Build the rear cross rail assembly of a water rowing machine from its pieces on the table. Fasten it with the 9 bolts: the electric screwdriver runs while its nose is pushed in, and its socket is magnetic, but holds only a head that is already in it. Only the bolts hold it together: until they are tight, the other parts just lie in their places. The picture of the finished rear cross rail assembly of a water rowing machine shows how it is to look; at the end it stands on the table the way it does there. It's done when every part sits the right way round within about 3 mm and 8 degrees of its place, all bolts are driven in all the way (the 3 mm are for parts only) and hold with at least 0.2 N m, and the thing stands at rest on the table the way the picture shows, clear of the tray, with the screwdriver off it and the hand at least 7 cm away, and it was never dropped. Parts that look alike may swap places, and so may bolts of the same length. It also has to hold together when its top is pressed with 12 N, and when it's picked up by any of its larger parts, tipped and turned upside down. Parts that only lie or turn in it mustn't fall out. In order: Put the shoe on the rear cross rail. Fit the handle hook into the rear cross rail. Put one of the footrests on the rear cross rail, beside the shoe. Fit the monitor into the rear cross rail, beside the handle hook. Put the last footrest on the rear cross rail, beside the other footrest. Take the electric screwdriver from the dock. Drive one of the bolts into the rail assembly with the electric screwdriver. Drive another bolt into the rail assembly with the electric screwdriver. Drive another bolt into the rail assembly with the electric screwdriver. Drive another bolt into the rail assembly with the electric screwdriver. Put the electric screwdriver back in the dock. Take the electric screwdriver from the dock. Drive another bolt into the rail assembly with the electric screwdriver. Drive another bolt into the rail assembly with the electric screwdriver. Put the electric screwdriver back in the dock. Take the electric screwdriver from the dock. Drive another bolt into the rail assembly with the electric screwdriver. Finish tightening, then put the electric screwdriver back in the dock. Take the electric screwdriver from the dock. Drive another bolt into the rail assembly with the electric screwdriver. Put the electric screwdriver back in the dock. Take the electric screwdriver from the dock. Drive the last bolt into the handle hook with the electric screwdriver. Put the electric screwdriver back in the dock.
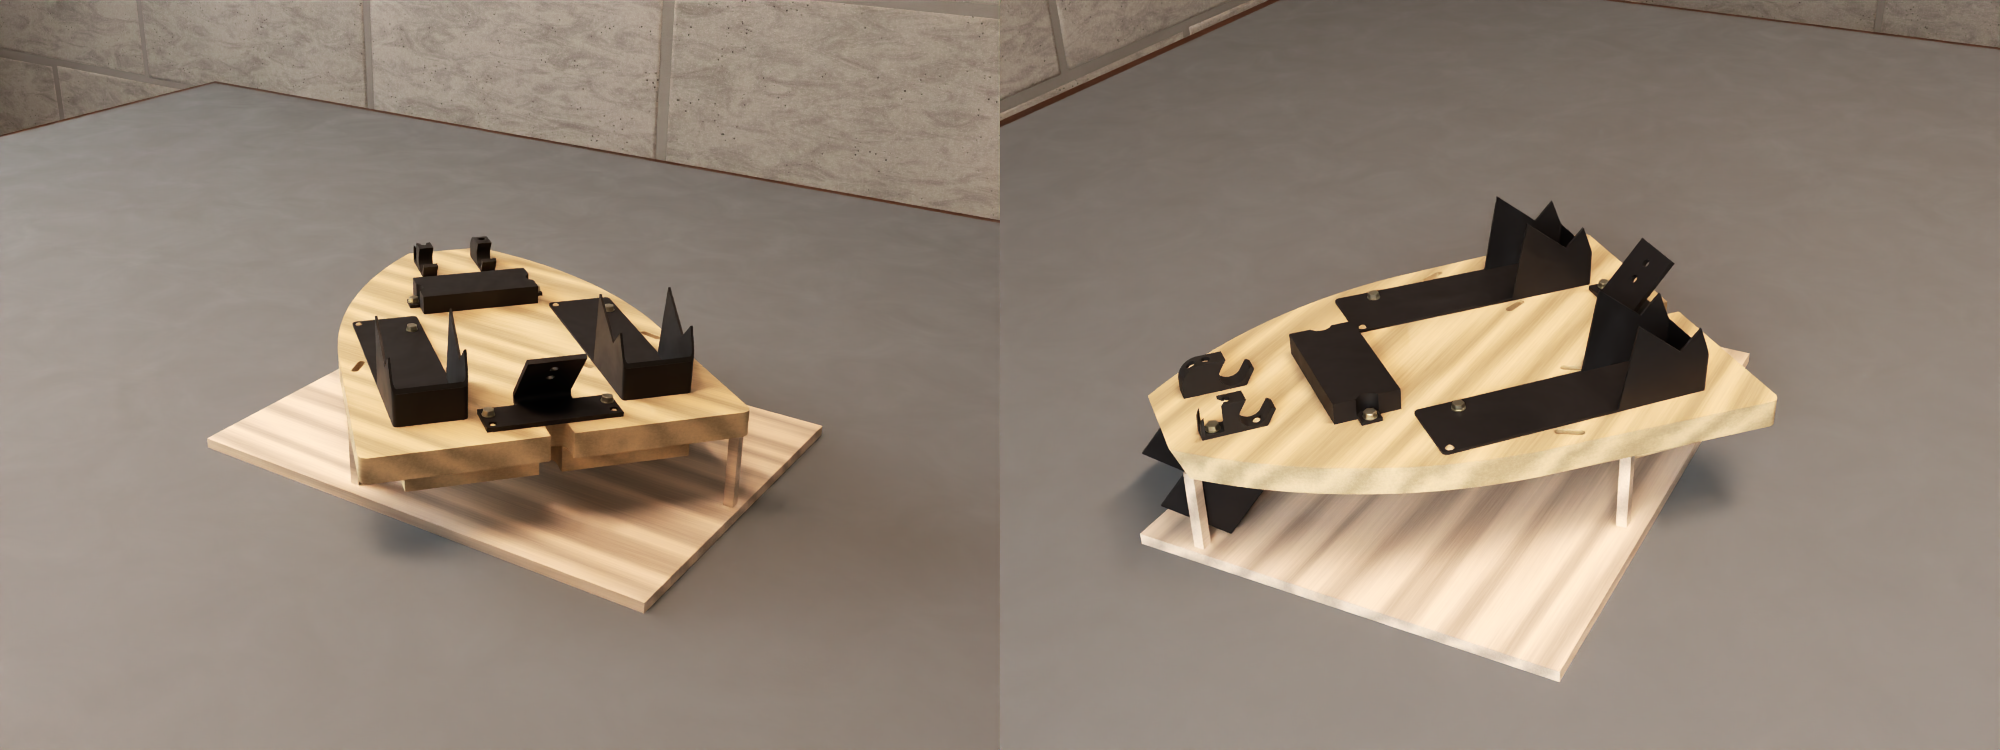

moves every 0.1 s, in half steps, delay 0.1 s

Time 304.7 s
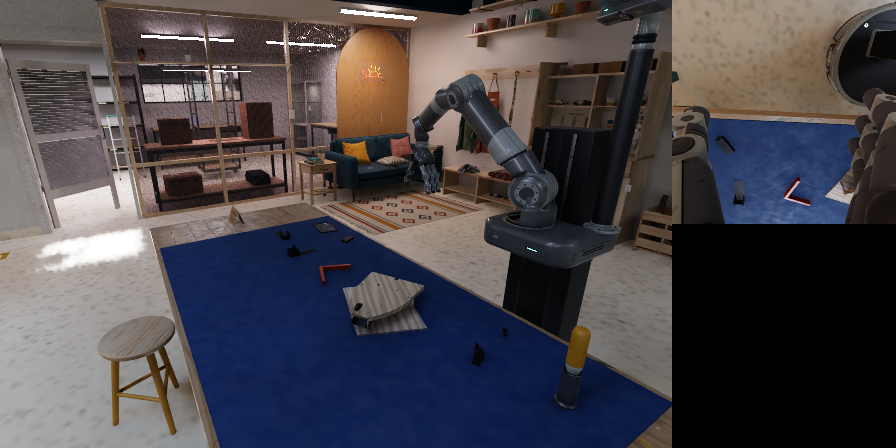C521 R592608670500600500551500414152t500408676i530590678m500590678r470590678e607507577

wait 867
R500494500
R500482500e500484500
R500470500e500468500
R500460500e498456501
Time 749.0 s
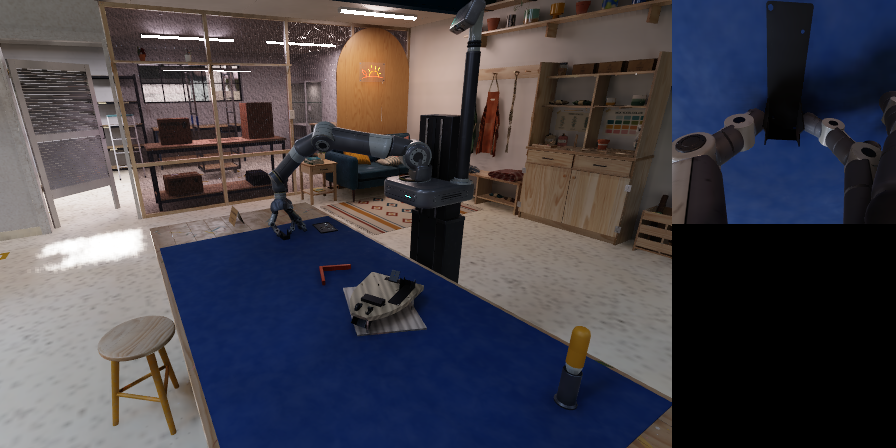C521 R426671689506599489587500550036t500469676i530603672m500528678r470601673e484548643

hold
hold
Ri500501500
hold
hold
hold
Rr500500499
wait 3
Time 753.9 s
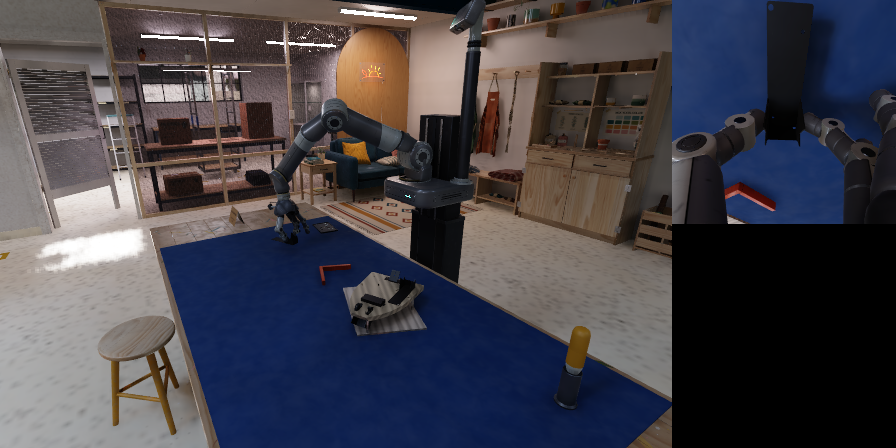C521 R441660644509599493553501585034t500470675i530595676m500527678r470595676e497524613

R544488415499470498500
R549490415499470498500
R551490414500470500500
R550490412500470500500
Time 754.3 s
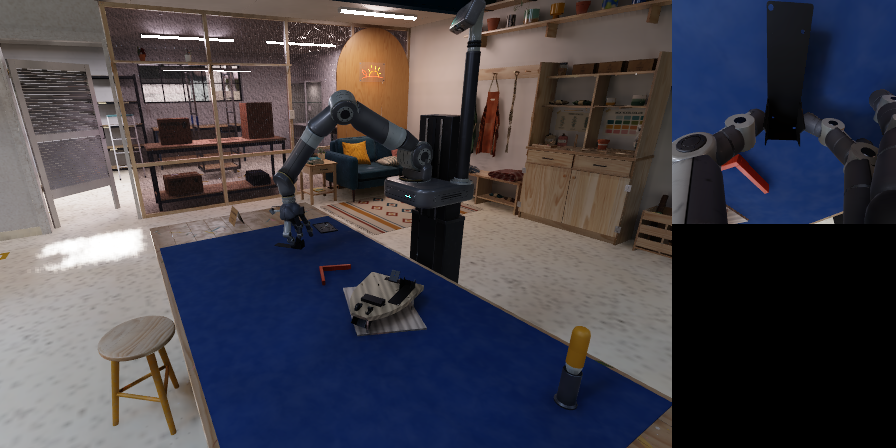C521 R453658622511599496529501596034t500470675i530595676m500527678r470595676e508515601

R551492414499470498500
R553492417500472497500
R555490419502470499500
R557490419500470500500
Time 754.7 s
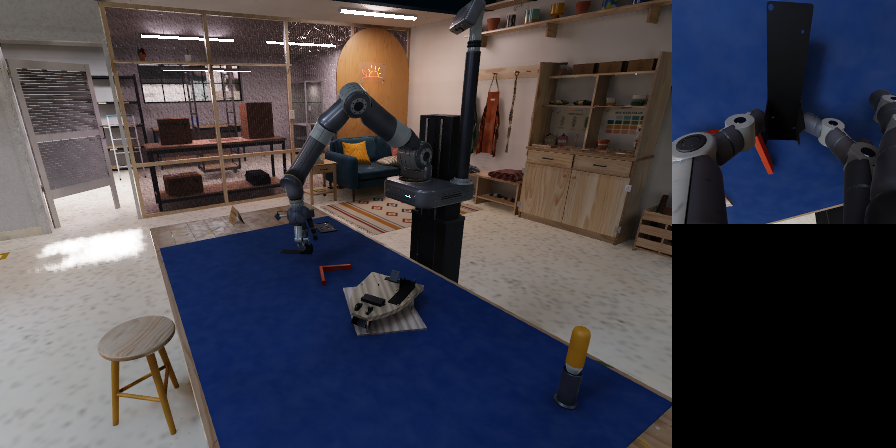C521 R464656603512599499506500600034t500470675i530595676m500527678r470595676e518509592

R559490420499470498500
R558490423499470498500
R560492422499470498500
R565494425500468500500
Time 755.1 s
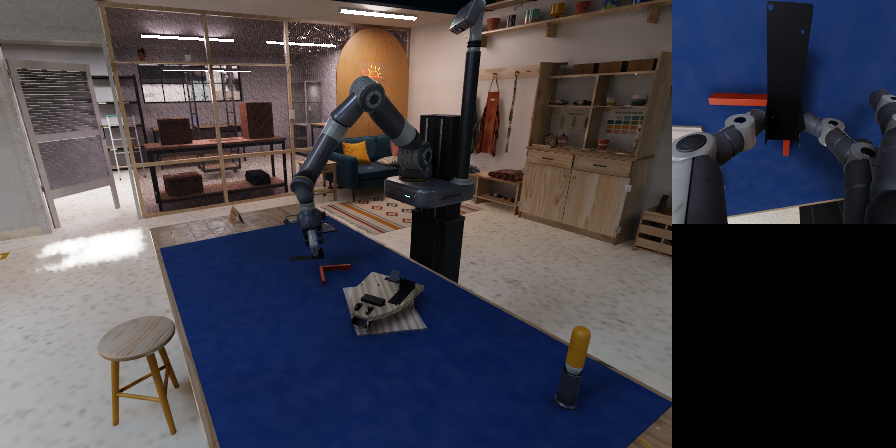C521 R477653586512599501482501598034t500470675i530595676m500527678r470595676e529505586

R568492428500468500500
R571490429499468498500
R572488430499468498500
R573488432500468500500
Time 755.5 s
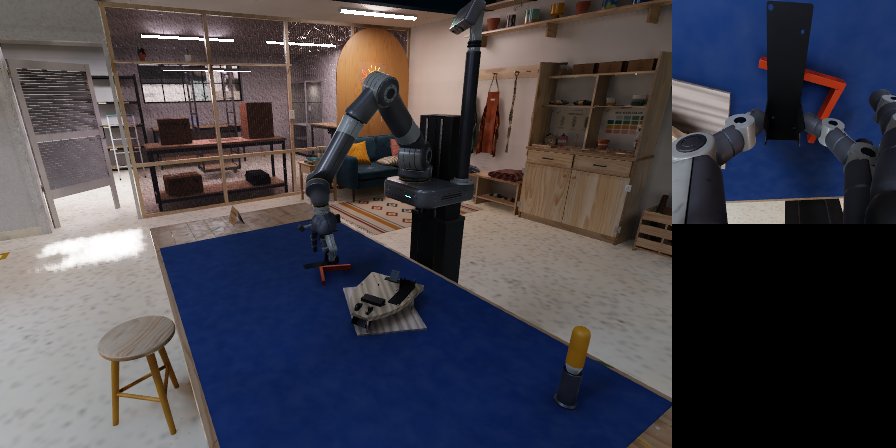C521 R493651569511599504458501591034t500470675i530595676m500527678r470595676e540501581

R575488433500468500500
R573488435500468500500
R571490441500468500500
R575490443499466498500
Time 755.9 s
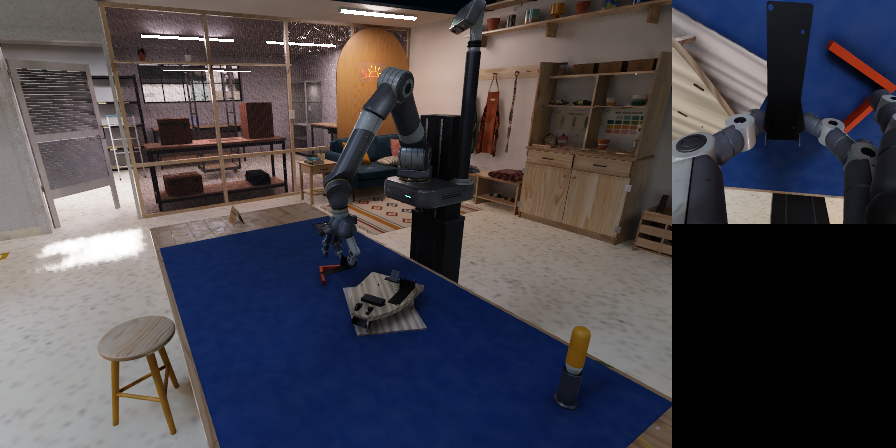C521 R509649555509599507437501578034t500470675i530595676m500527678r470595676e552498577

R573492444499466498500
R569496445500468500500
R558504454500474500500
R543514470500482500500
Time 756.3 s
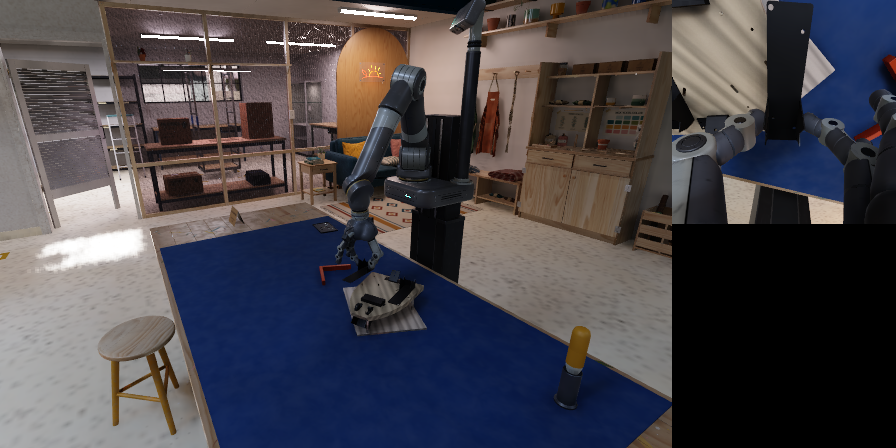C521 R523647544508599508421501561034t500470675i530595676m500527678r470595676e560498576

R524520485499490498500
R511522494499496498500
R502516499
R500508500
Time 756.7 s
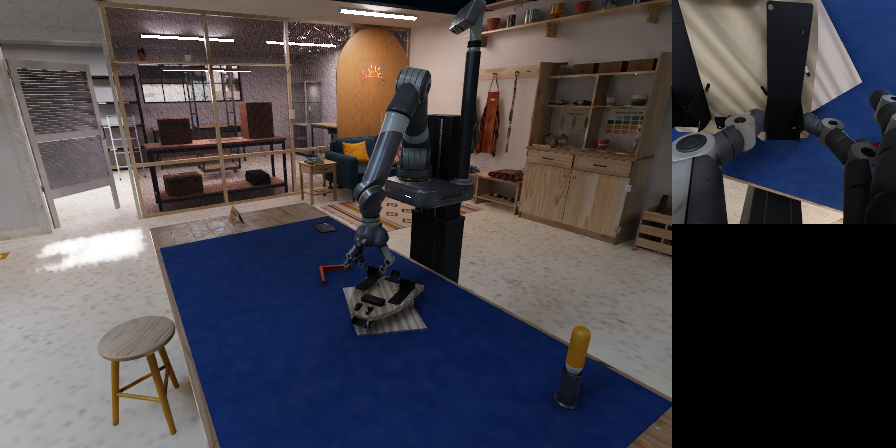C521 R530652540507599509415501553034t500470675i530595676m500527678r470595676e562501572

R500504500m500485495
Rt500509498
hold
hold
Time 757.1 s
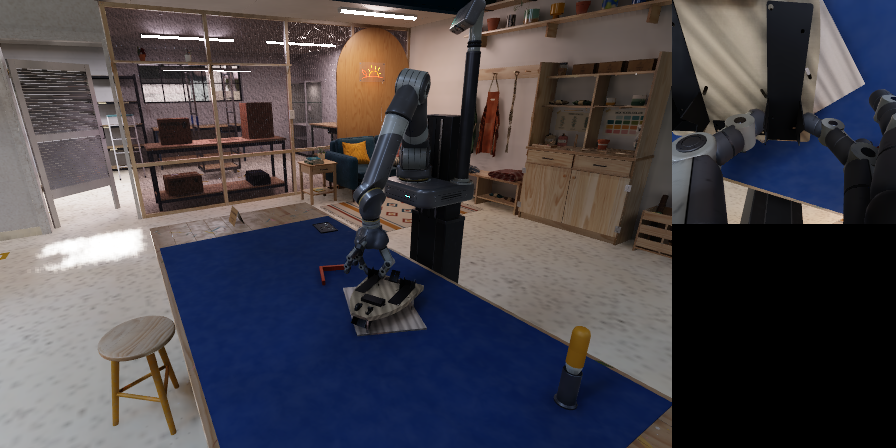C521 R530653539507599509416501554034t500470676i530595676m500527678r470595676e561501572

hold
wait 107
R500500500501500502500
R500502500
R500506500500498503500
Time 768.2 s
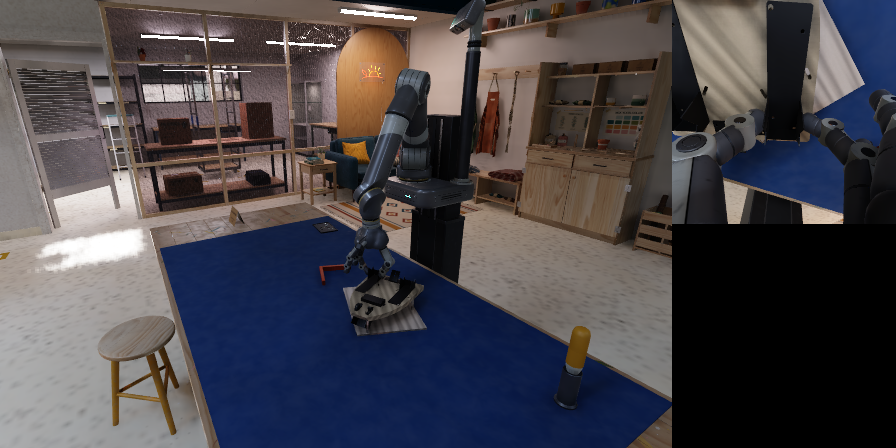C521 R530653539507599509416501554034t500470676i530595676m500527677r470595676e562501572

R500508500500498503500
R501506502501500502500
R500504500
R500504500m500486496
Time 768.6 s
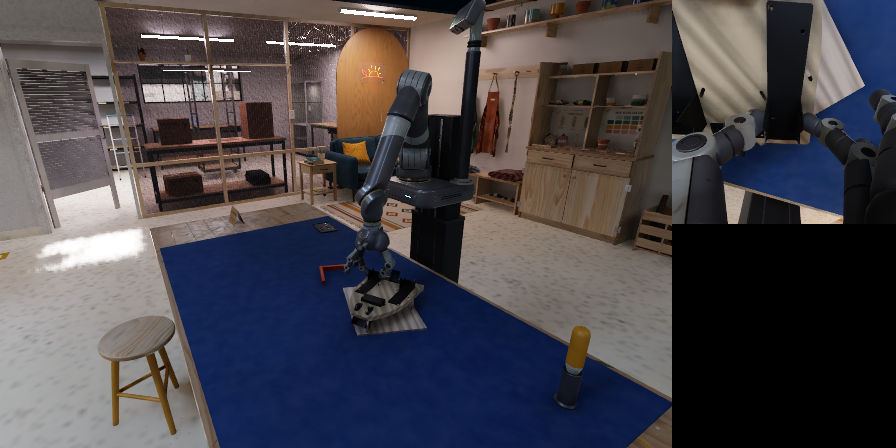C521 R530654539505599510415499553034t500470676i530595676m500527677r470595676e563502570

hold
R498502501
hold
hold
Rt500510497
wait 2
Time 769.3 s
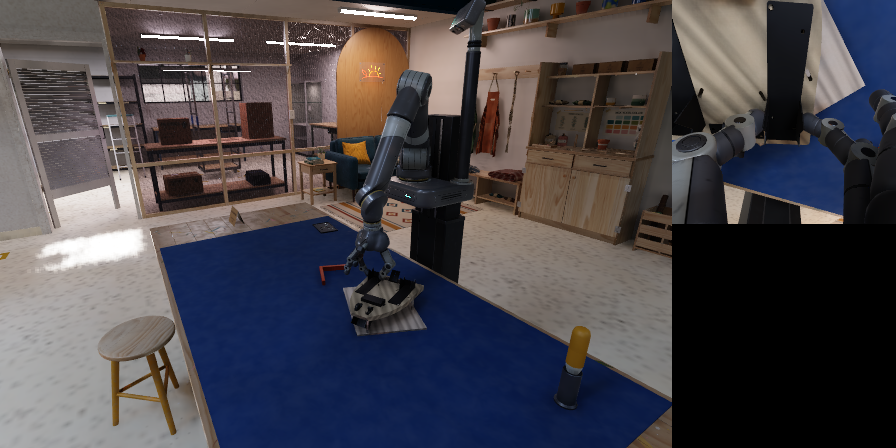C521 R530655540505599510415499553034t500470676i530595676m500527677r470595676e562502570

hold
hold
hold
hold
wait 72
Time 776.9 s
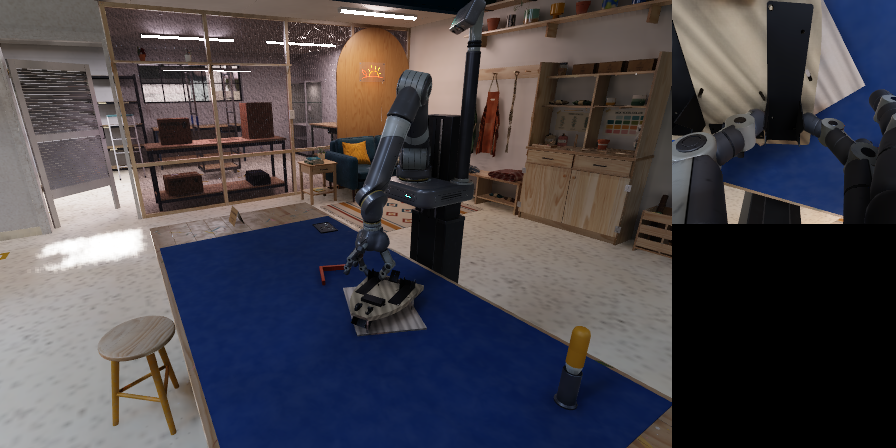C521 R530655540505599510415499553034t500470676i530595676m500527677r470595676e562502570

hold
hold
hold
hold
hold
hold
hold
hold
hold
hold
hold
hold
hold
hold
hold
Rt500509498
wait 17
R500502500t500507498m500489497
Rt500502499m500496499
Rt500499500m500501500
Rt500498500m500502500
Rt500497500m500503500
Rt500497500m500503500
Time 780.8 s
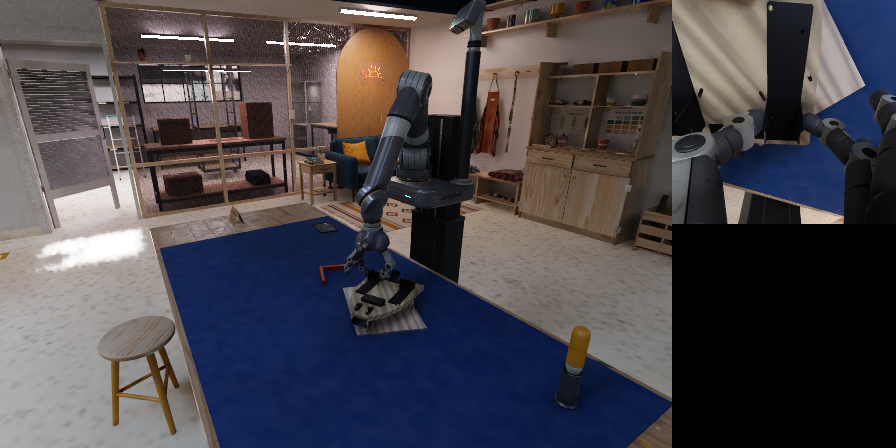C521 R530655540505599510415499553038t500468676i530595676m500529678r470595676e562502570

hold
Ri500510495r500510495
Ri500517491m500501500r500516491
R500496500i500517490m500501500r500517490
R499492498i500516489r500516490
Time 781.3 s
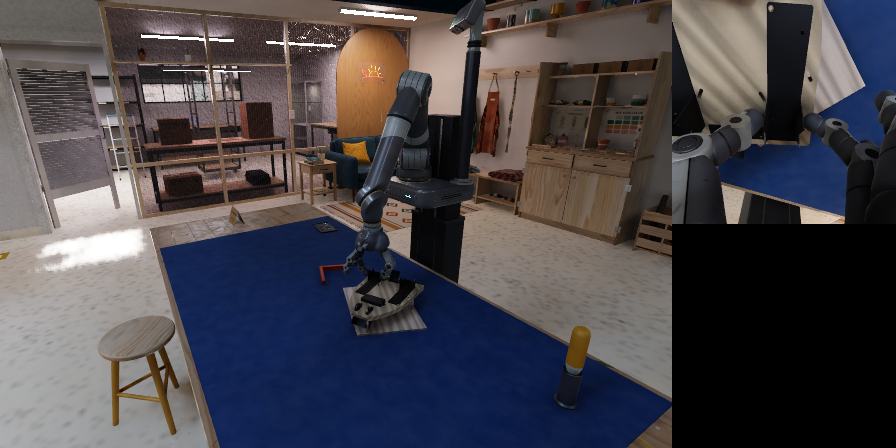C521 R530655540505599510415499553043t500465676i530607670m500532678r470606670e562502570

R499482498i500514490r500512492
R499470498i500511492r500510492
R497456497r500506494
R498450494i500502498r500505496
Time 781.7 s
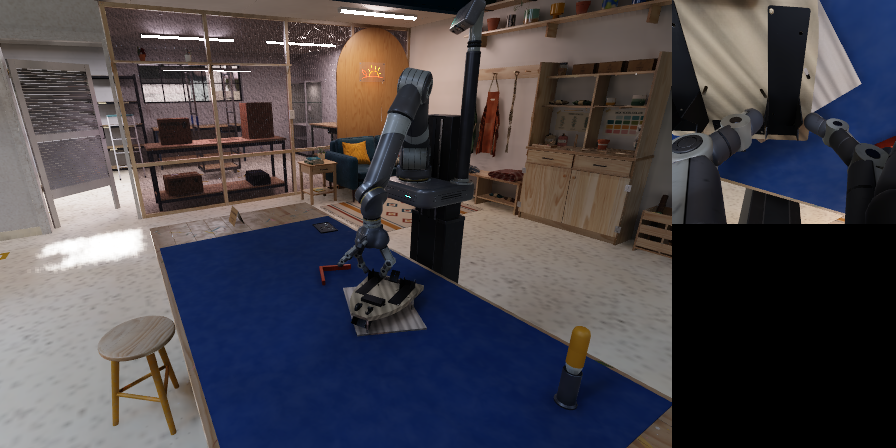C521 R529651539505599510415499553044t500465676i530622659m500532678r470620661e564500572

R498458494i500501499
R497472497i500503497
R500486497
hold
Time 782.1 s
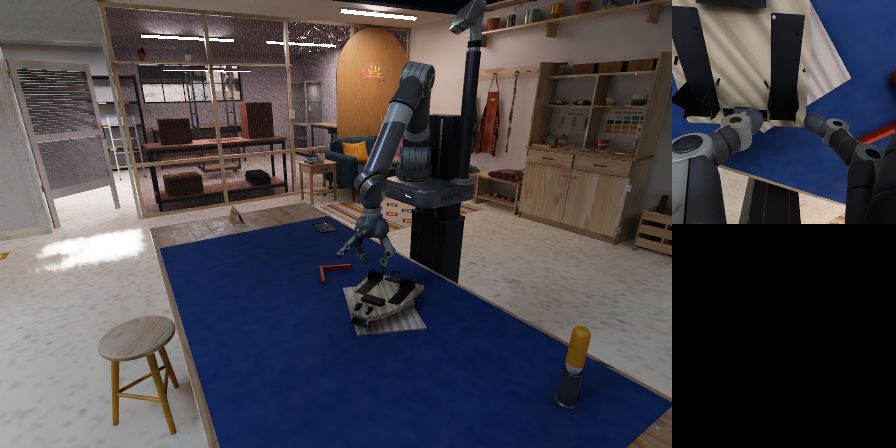C521 R529642538505599509415499553044t500465676i530622659m500532678r470625656e566495577

hold
hold
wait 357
Rt500498501i500503498m500502501r500499501
Rt500487504i500496503m500514504r500493506
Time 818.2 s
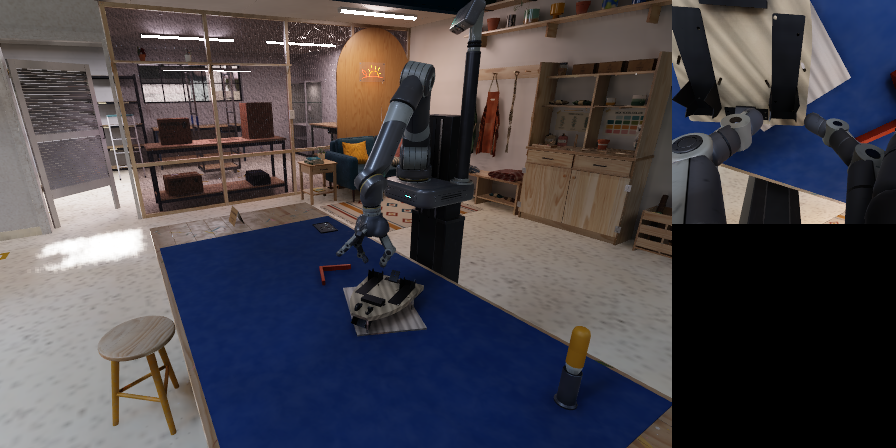C521 R529641538505599510415499553044t500465676i530622659m500532678r470625657e566495577

Rt500466506i500487510m500534505r500481514
Rt500453502i500475516m500543502r500472518
Rt500452496i500474516m500540497r500474515
Rt500469494i500479511r500482509
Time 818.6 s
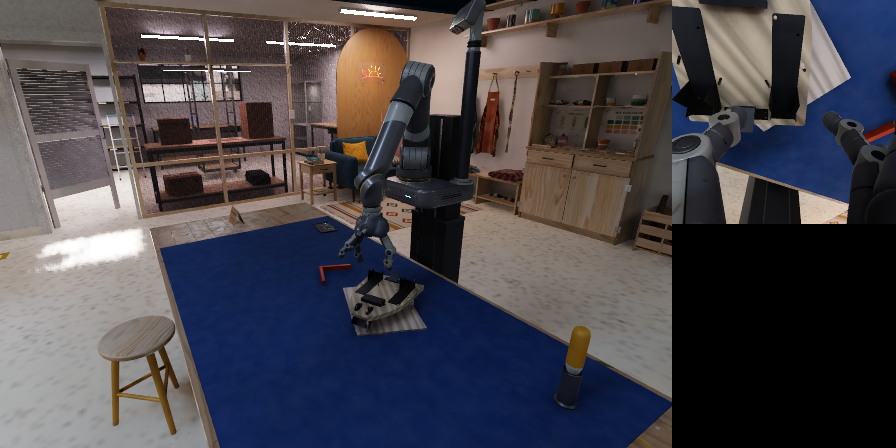C521 R529641538505599510415499553115t500431682i530606671m500569683r470603672e566495577

Ri500489505m500516496
Rt500494497
Rr500499500
Rt500498499
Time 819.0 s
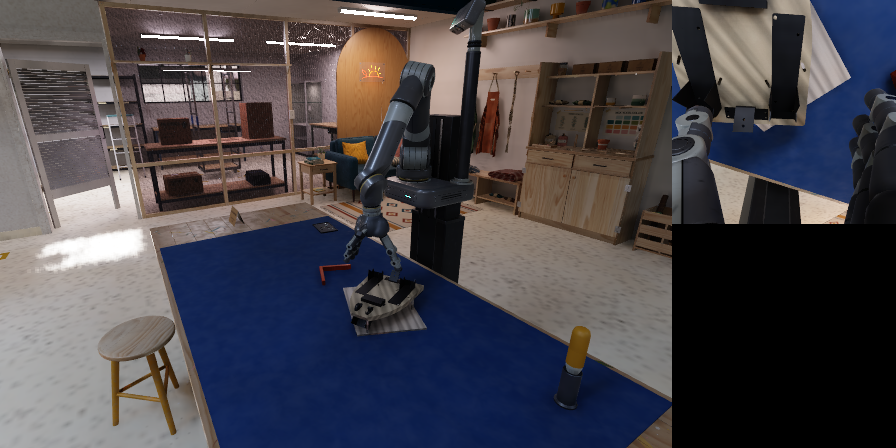C521 R529641538505599510415499553152t500409677i530591678m500590678r470591678e566495577

hold
hold
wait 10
R502496499
R511488494497498497500
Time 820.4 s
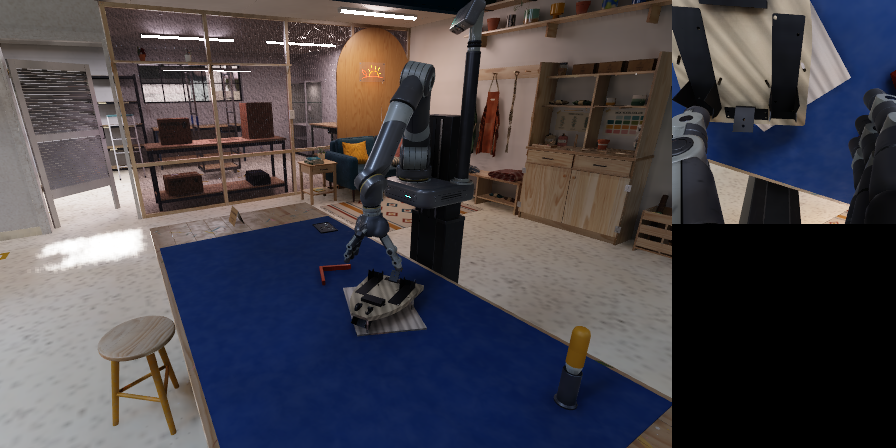C521 R529641538505599510415499553152t500407676i530590678m500590678r470591678e566495577

R524480485496494493500
R542470476497488487500
R556466467493486482500
R568466460491484479500
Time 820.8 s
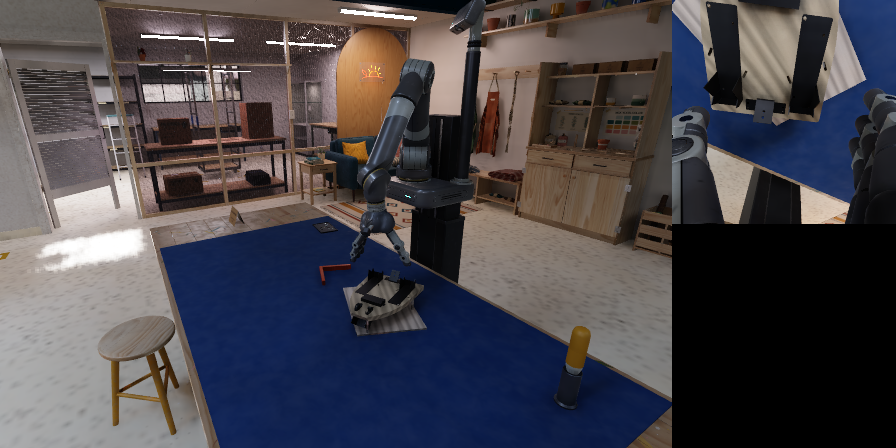C521 R538635532513599507412509546152t500407676i530591678m500590678r470591678e566492581

R575472456488482476500t500507500i500493500m500494500r500493500
R581478454487480475500t500512500i500488500m500488500r500488500
R581482454487480475500t500512500i500489500m500489500r500488500
R581482454484482474500t500510499i500490499m500490499r500489499e492504496
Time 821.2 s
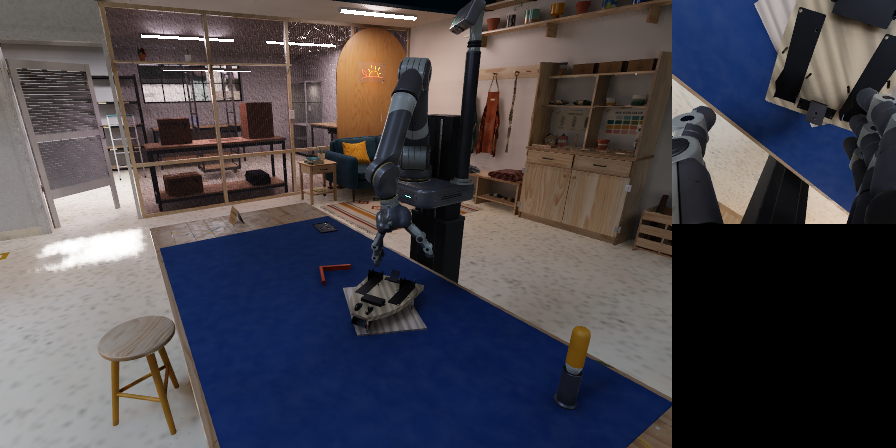C521 R556630522530595501409528530138t500418676i530579679m500579679r470579678e564491582

R580484449480484475500t500507500i500490500m500490500r500489500
R580488449478484477500t500507500i500489500m500489500r500489500
R577492449478484477500t500506500i500489500m500488500r500488500
R578492446475484476500t500507500i500489500m500489500r500488500
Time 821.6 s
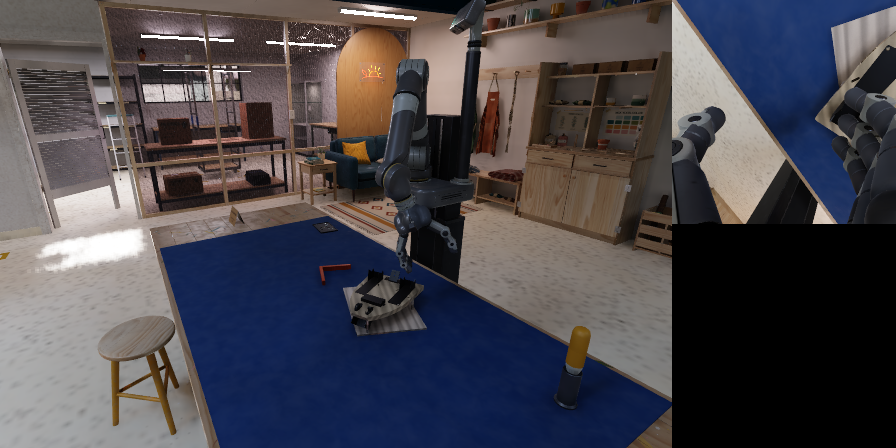C521 R572627512544589493412545515121t500425676i530569678m500569678r470568678e563492581

R578490443474486478500t500507500i500489500m500489500r500489500
R575490446472488479500t500508500i500496500m500496500r500495500
R573490447471490480500t500509500i500496500m500496500r500497500
R570490447469490481500t500510500i500497500m500497500
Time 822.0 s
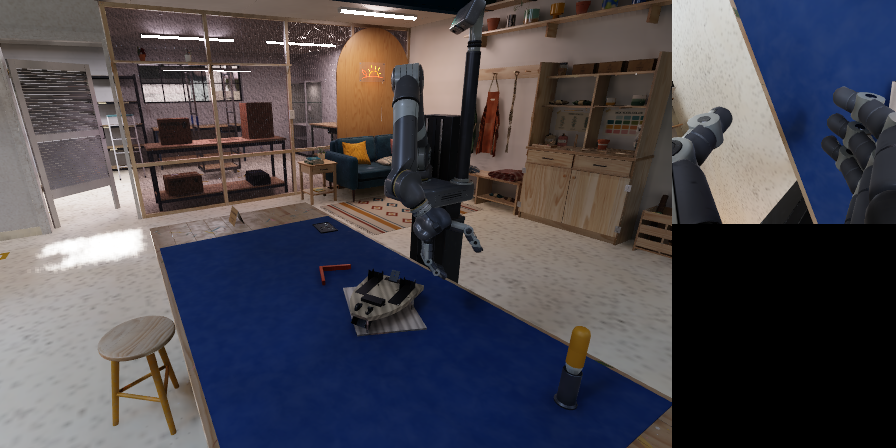C521 R590624500559579483420559495103t500433676i530558678m500558678r470557678e558496578

R568490447468492483500t500500499i500498500m500498500r500498500
R565492447468494483500t500508500i500493500m500493500r500493500
R562492446466496484500t500518499i500488499m500488499r500489499
R558492444464498485500t500525498i500486499m500486499r500487499
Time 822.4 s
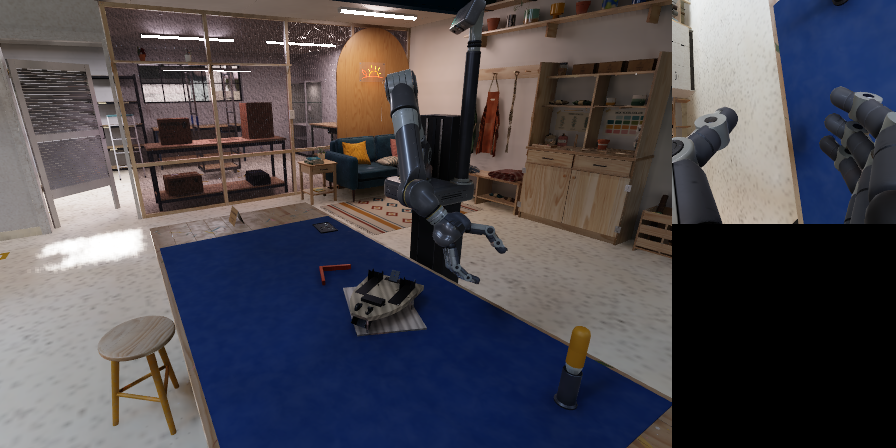C521 R605622487570565470428565474091t500439676i530554678m500554678r470553678e552502574

R553492445464500488500t500500499i500504500m500504500r500505500
R550494448464502491500t500491500e465546480
R545494450464502491500
R539496450465504492500r500504500
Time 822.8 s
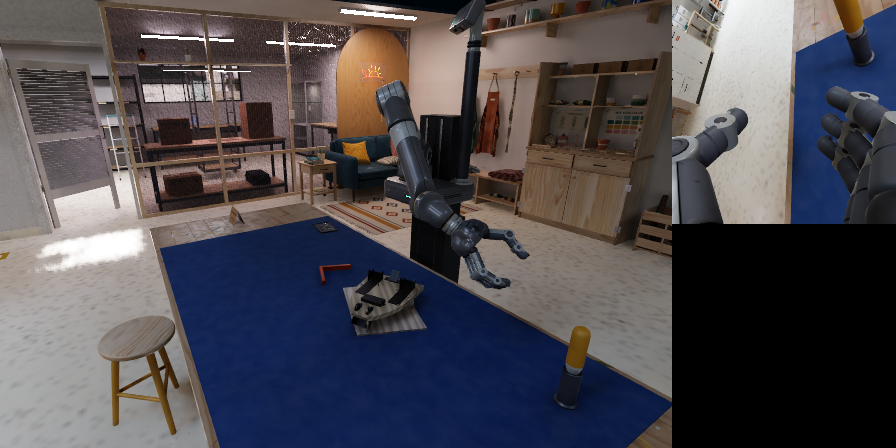C521 R618620475575549456434561456083t500446676i530553678m500553678r470553678e545511569

R535500448464508494500
R532504450463510497500t500499500
R529506453465512498500e483564473
R524508454466514500500
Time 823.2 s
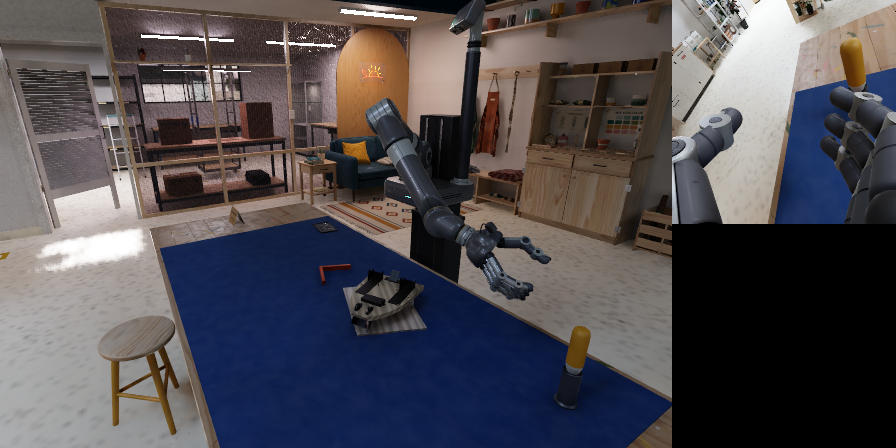C521 R626619463574533441434550444089t500443676i530555678m500555678r470555678e537525564

R518512456466516502500
R511518457467518504500
R507524461468520505500
R502528465469520507500
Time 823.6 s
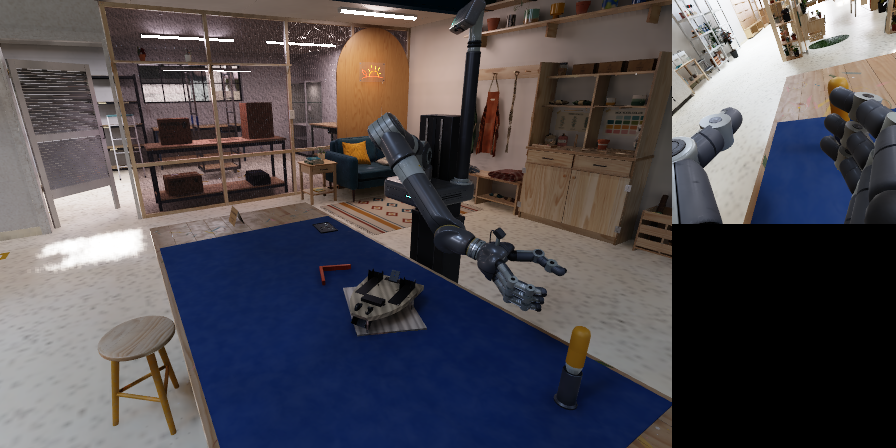C521 R629622452565515426425531441089t500443676i530555678m500555678r470555678e541539556

R496534467472522507500
R490542469475524510500
R487552475476526512500e528568474
R485560479477528513500
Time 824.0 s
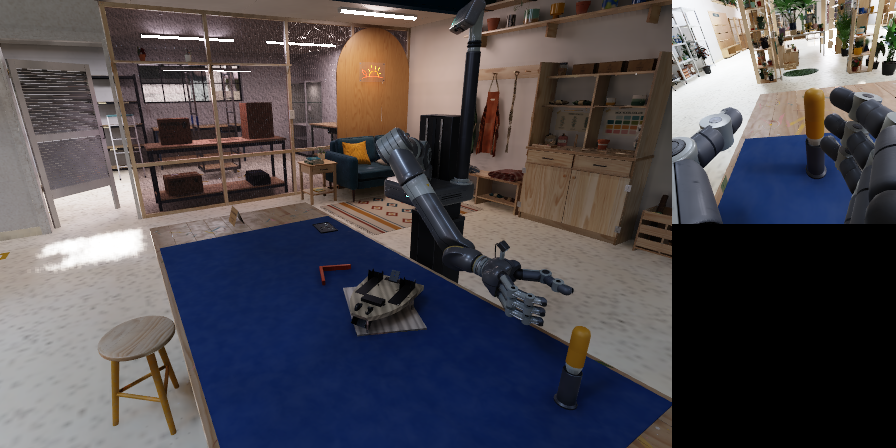C521 R628629444551503414415513450089t500443676i530555678m500555678r470555678e547551550

R485566481482526512500
R489562480486520511500
R495550481491516508500
R502530480495510504500
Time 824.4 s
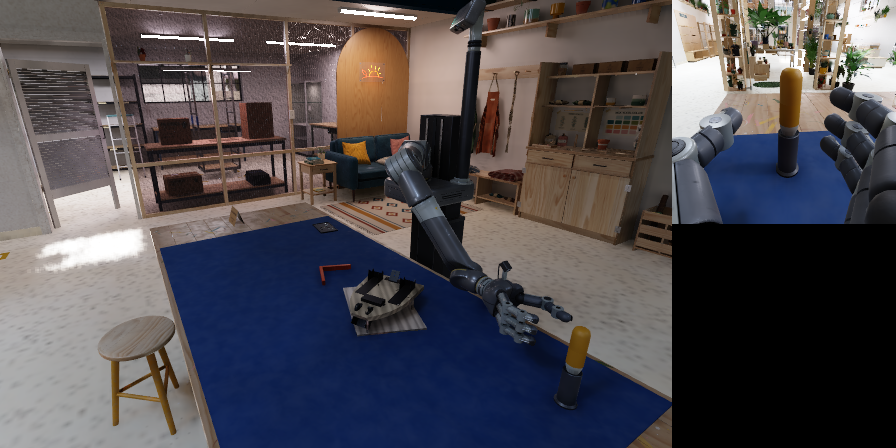C521 R625641440539497408408501461089t500443676i530555678m500555678r470555678e553563547

R506514482498506501500
R504504486
R502502493
hold
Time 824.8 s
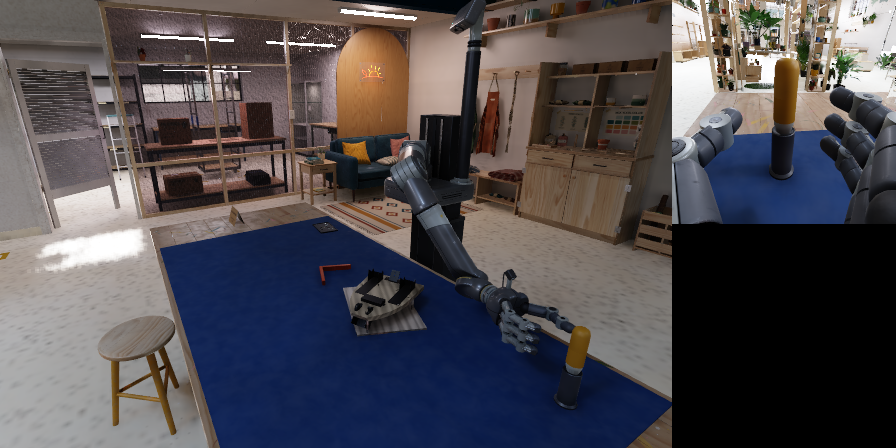C521 R626643436535496406406500465089t500443676i530555678m500555678r470555678e557569545

hold
hold
R500500500
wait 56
R502498499
R502498493
R504500486
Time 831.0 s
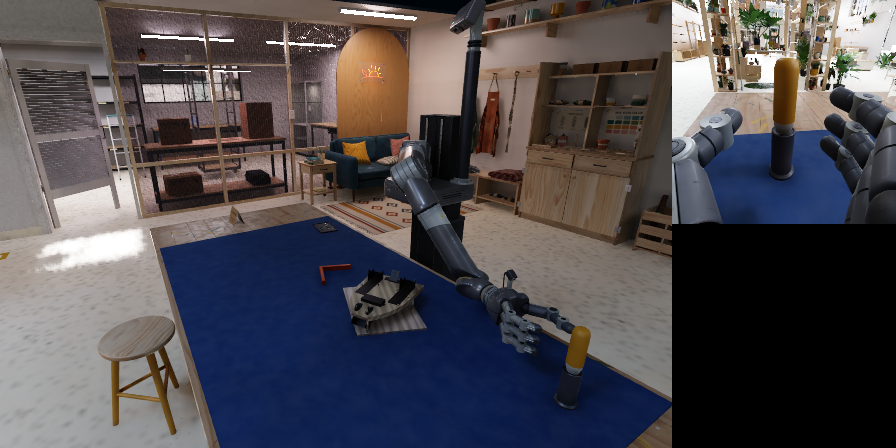C521 R626643435535496406406500465089t500443676i530555678m500555678r470555678e558569545

R507500476
R510498468
R513498463
R515500462500500503500
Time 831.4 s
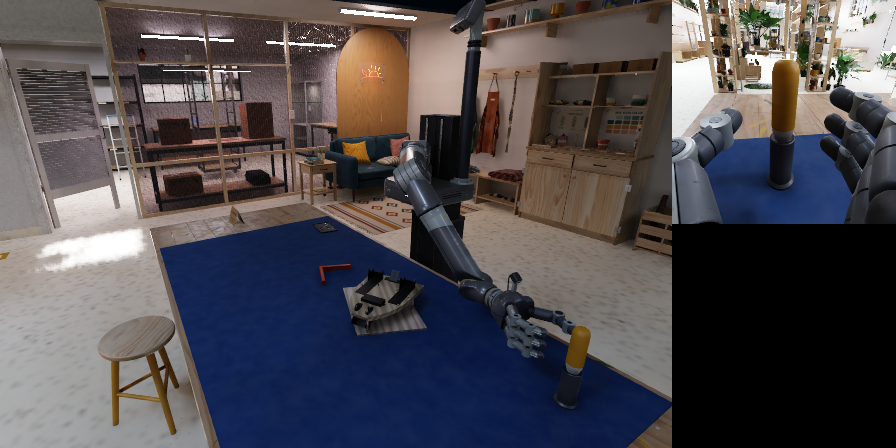C521 R628643429535496406406500465089t500443676i530555678m500555678r470555678e561572545

R513500466
R510500471
R508500478
R506500485
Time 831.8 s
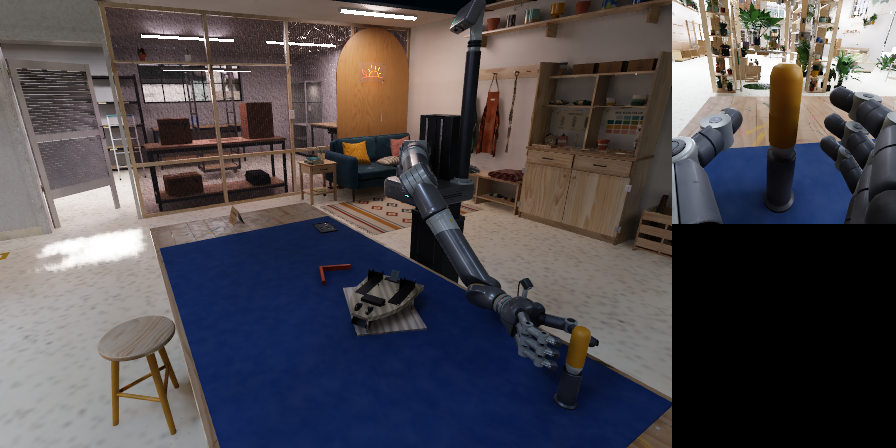C521 R631644422535496407406499465089t500443676i530555678m500555678r470555678e566576544

R502498490
R502498496
hold
hold
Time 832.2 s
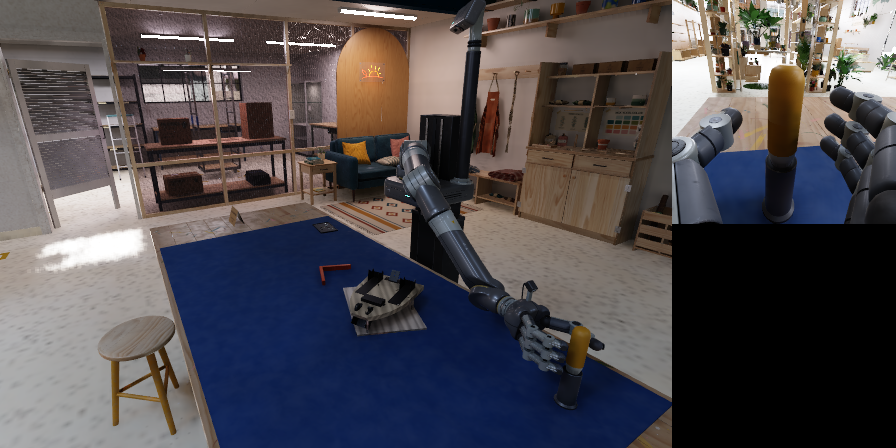C521 R631643420535496406406499465089t500443676i530555678m500555678r470555678e567576544

R500500500
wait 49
R500498500t500508500i500493500m500492500r500492500
R500498497502500499500t500512500i500488500m500488500r500488500
Rt500512500i500488500m500488500r500488500
Rt500512500i500488500m500488500r500488500
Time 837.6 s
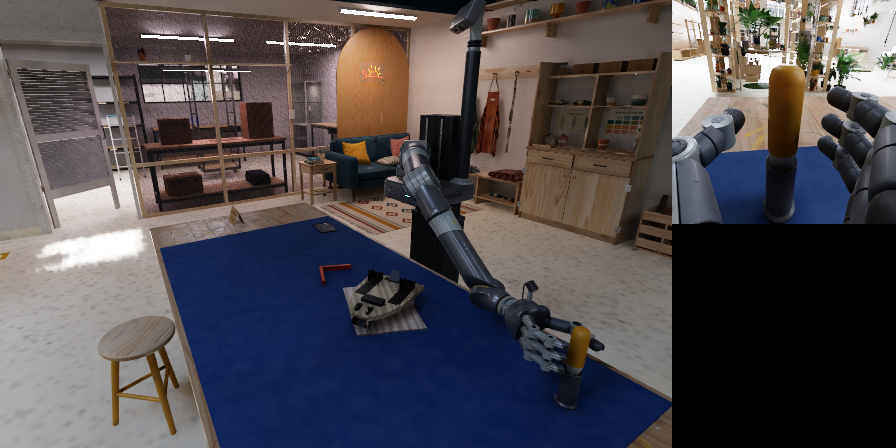C521 R631643420535497406406499465078t500448676i530550678m500549678r470550678e567576544

Rt500512500i500488500m500488500r500488500
Rt500512500i500489500m500490500r500489500
Rt500506499i500497499m500497499r500497499
Rt500516496i500492498m500492498r500492498
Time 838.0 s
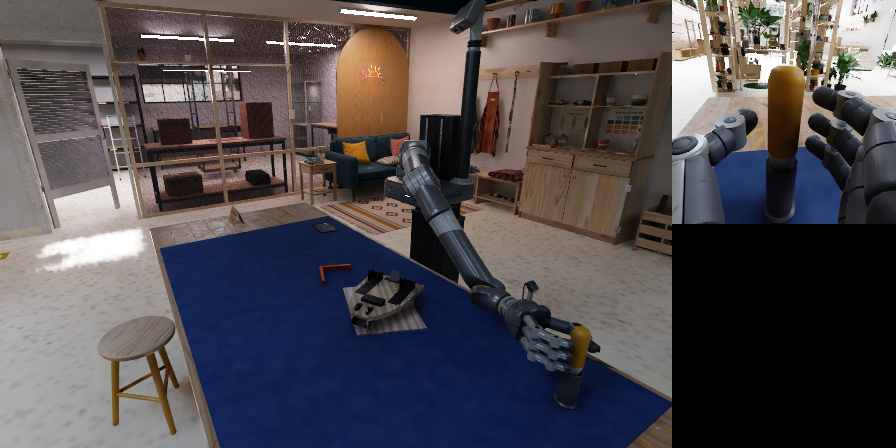C521 R631643419535497406406500465051t500461676i530536678m500535678r470536678e567576544

Rt500524493i500487497m500487497r500487497
Rt500520494i500488498m500488498r500488498
Rt500493503i500503502m500503502r500503502
Rt500489503i500505502m500505502r500506502
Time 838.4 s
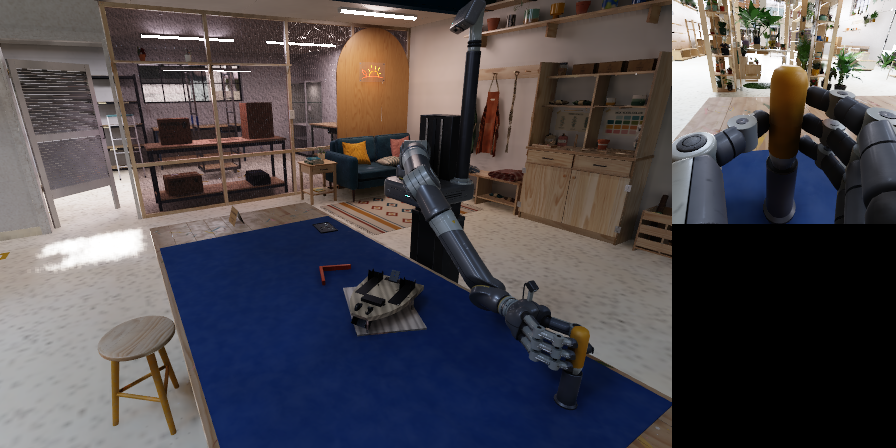C521 R632643420535497406406500465030t500474673i530528677m500528677r470527676e567576544

Rt500488503m500506501r500506502
Rt500494501i500502500m500503500r500503500
Rt500499500m500501500r500501500
Rm500499500r500499500
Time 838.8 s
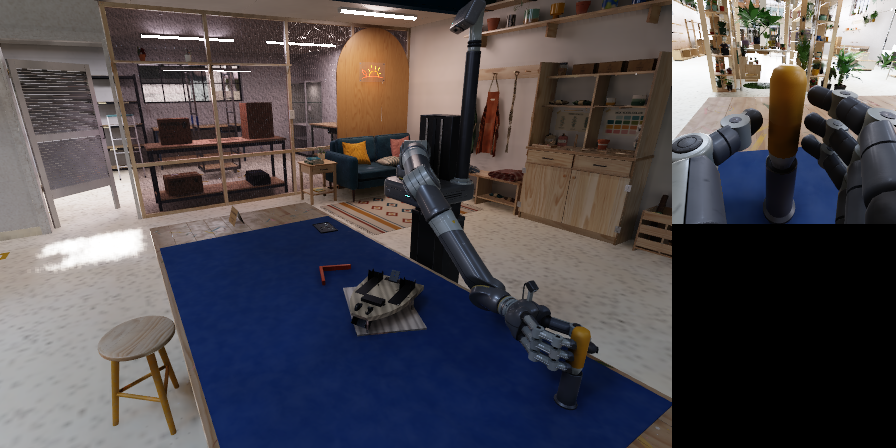C521 R631643420535497406406499465043t500466676i530532678m500532678r470532678e567576544

Rt500502500
hold
Rt500501500
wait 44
R500498500502500499500
R500498500505500496500t500503500i500497500m500497500r500497500
Rt500504499i500498499m500498499r500498499
Rt500512497i500494499m500494499r500494499
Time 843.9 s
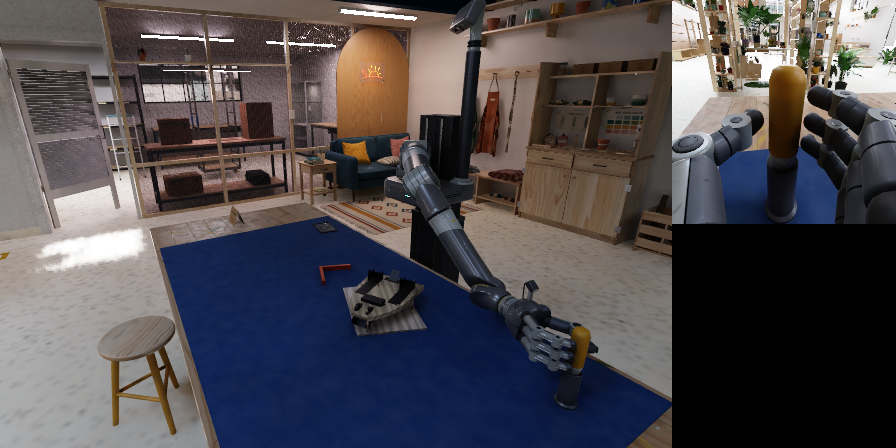C521 R631643419535498406406502465040t500467676i530531678m500531678r470530678e567576544

Rt500519494i500490498m500490498r500490498
Rr500491498
Rt500517494i500490497m500490497r500489497
R500500500t500521492i500488497m500488497r500487497
